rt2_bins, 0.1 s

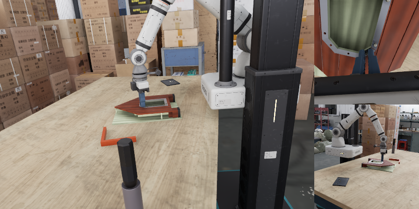R 23 514 58, 5 2 -100, -93 -36 -5, 6. Base. Camera -1004 390 427, 94 5 -34, 2 -100 -8

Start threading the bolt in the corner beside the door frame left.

0 128 128 128 128 128 127 209 128 128 128
